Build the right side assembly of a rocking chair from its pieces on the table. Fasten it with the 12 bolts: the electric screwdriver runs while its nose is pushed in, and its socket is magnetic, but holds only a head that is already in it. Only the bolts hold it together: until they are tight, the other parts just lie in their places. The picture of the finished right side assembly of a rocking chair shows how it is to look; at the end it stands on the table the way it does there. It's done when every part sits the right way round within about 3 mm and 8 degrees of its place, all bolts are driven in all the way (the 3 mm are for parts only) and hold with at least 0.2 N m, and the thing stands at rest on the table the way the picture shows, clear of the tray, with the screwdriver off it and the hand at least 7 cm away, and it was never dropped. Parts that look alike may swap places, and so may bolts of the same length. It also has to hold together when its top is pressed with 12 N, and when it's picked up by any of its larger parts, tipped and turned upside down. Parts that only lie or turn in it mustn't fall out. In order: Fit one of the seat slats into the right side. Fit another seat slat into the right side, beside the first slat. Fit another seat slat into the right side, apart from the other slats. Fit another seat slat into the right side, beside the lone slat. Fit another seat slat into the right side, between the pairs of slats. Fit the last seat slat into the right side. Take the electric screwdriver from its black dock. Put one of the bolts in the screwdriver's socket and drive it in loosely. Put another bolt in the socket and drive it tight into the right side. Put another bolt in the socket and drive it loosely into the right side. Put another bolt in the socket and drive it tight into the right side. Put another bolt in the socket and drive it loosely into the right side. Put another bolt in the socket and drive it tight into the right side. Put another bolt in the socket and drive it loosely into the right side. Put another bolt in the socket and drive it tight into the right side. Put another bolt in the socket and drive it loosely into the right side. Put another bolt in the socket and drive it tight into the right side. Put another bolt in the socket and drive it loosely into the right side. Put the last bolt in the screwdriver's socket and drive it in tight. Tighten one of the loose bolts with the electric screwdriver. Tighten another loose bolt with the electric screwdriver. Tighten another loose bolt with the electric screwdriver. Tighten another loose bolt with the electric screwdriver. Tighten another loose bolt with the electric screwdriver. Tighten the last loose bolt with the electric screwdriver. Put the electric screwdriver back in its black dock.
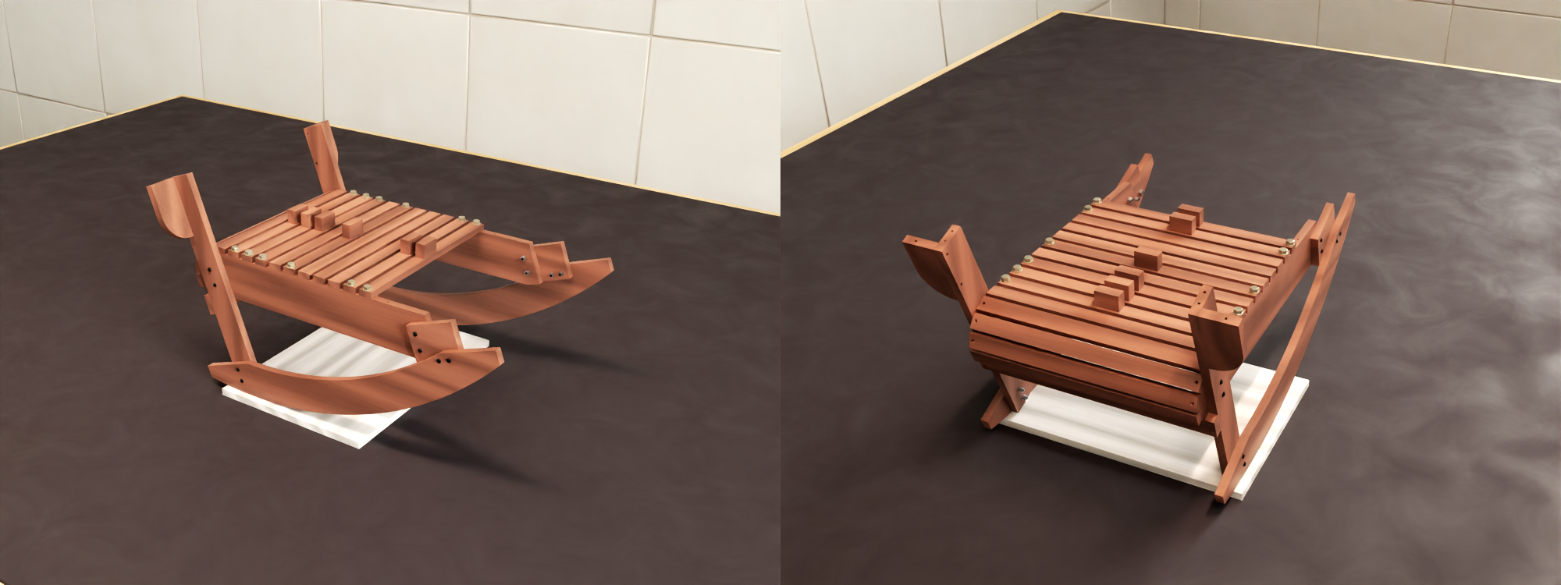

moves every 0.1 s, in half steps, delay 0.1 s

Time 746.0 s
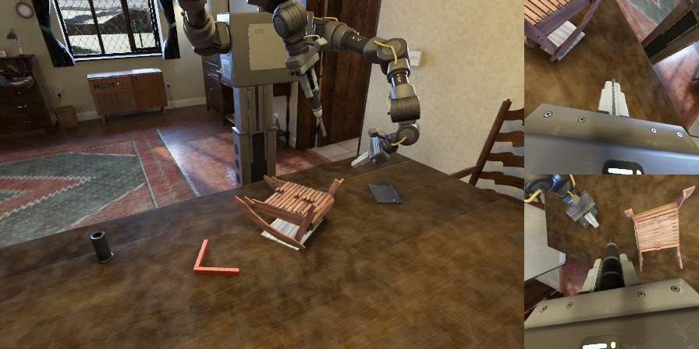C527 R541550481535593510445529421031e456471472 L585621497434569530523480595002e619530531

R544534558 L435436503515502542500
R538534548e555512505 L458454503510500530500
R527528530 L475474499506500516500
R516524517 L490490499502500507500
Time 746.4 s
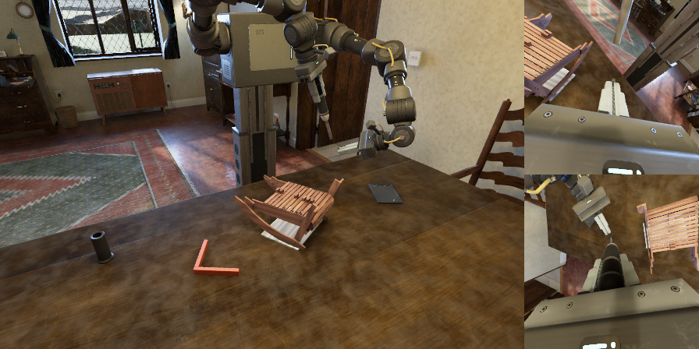C527 R549556491535593510445529421031e467475472 L571607498418542539532477592002e617532529

R508524508
R508520502
R506514502
hold
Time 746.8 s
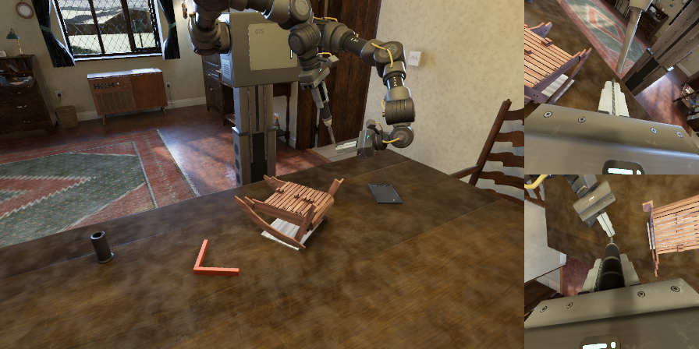C527 R552563494535593510445529421031e471478472 L569605497416537539533477592002e616533529

hold
R499496502
hold
hold
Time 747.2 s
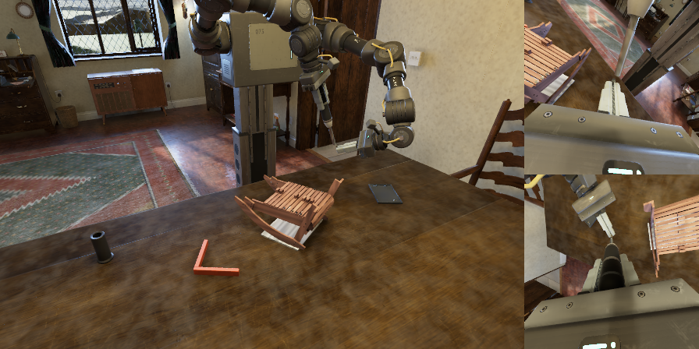C527 R553563494535593510445529421031e472478472 L569605497416538539533477592002e616533529

hold
hold
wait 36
L496498505503500497500
L495498509504500493500
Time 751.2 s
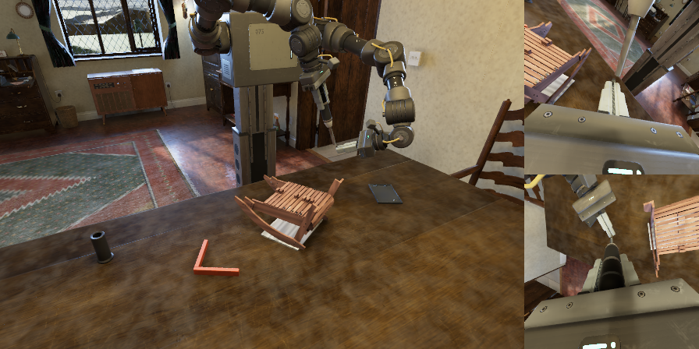C527 R553563494535593510445529421031e472478472 L569605497416538539533477592002e616533529

L493496510
L493498509
L496496505
L497496503
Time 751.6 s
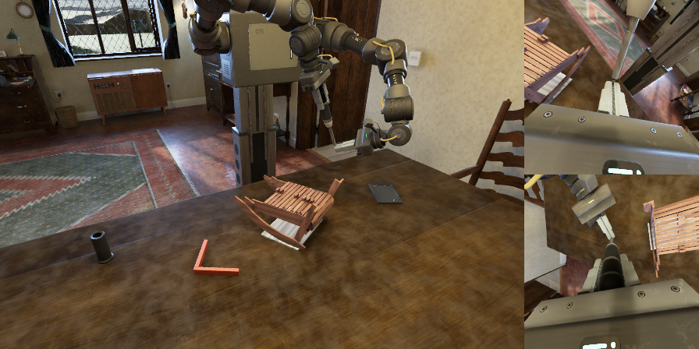C527 R553563494535593510445529421031e472478472 L568605499417540540532475591002e618531530

L498496501
L498498499
L498496499
L498496499500498500500
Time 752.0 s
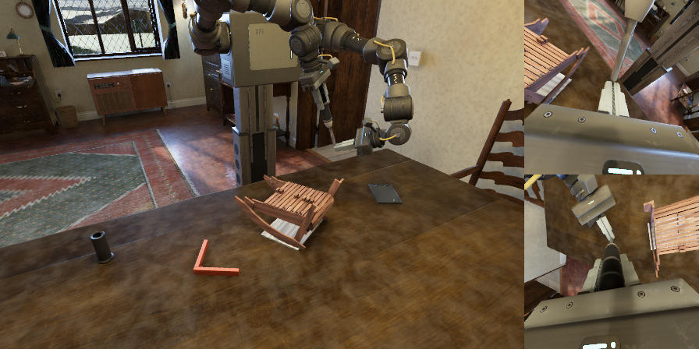C527 R553563494535593510445529421031e472478472 L567604499417539540532475591002e618531530

L498498501496486499500
L499498502490472497500
L502498501487462496500
L504496501485460496500
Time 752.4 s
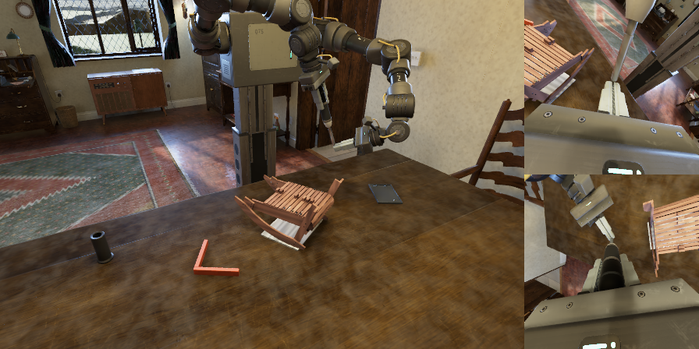C527 R553563494535593511445529421031e472478472 L567604499415541534526476594002e626532536

L502498501484460498500
L498498499484462498500e561530592
L497498497487462496500
L497498497487462496500
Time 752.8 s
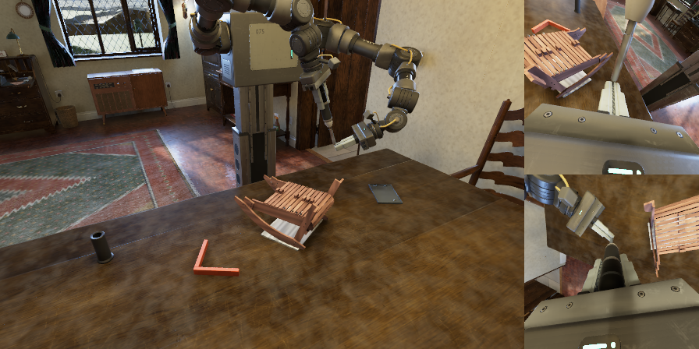C527 R553563494535593510445529421031e472478472 L567604499411546501495487599002e642539556

L500500500487462496500
L501500502485460496500
L501500502485460496500
L500500500484462498500
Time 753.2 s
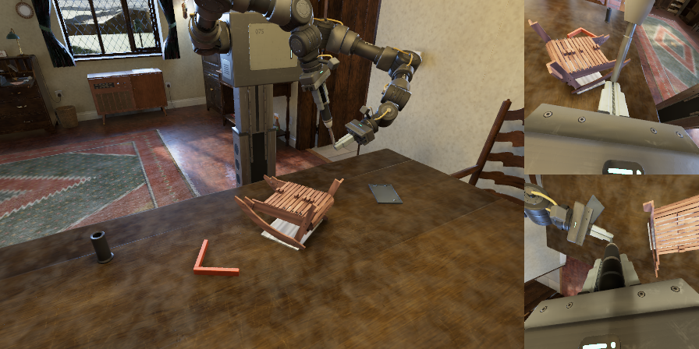C527 R553564494535593510445529421031e472478472 L567604499416547473468498595001e649544572

L498500499486462498500
L498500499487462496500
L500500500487462496500
L500500500485462496500
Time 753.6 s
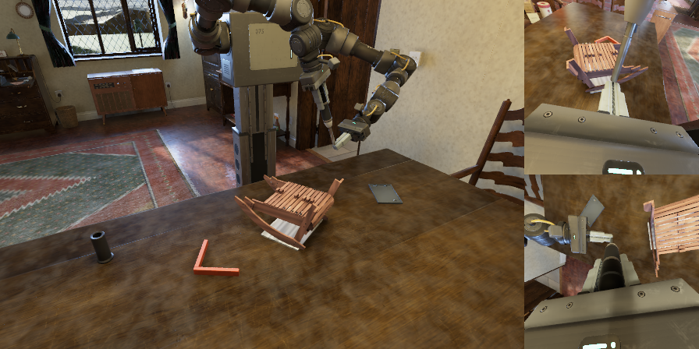C527 R553563494535593510445529421031e472478472 L567603499429545446443508582002e651550584

L500500500485462496500
L500500500487464496500
L500500500492476498500
L498498499496490499500
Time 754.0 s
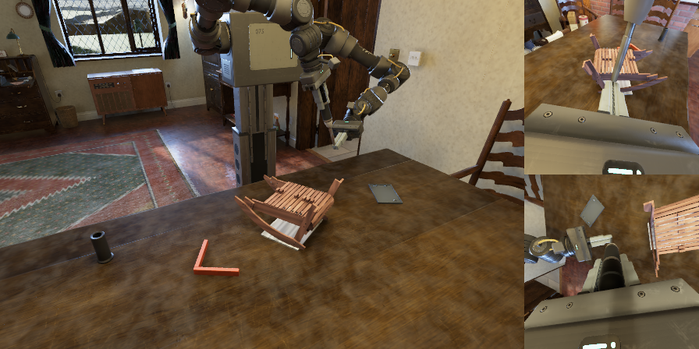C527 R553563494534593510445529421031e472478472 L567603499445541427426516565001e649558592

hold
hold
hold
hold
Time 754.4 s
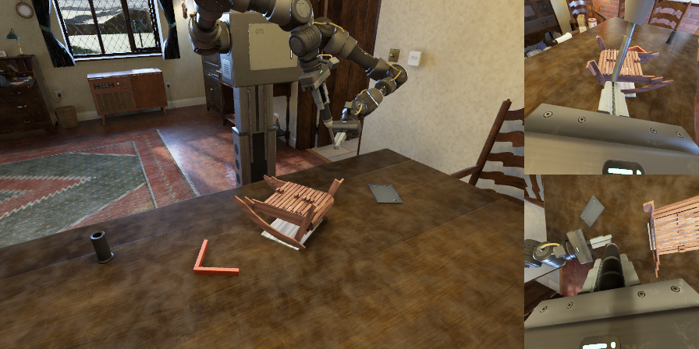C527 R553563494535593510445529421031e472478472 L567603499451540422421519559002e648560593

hold
hold
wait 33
L499500502500500500514
L499500502500500500508
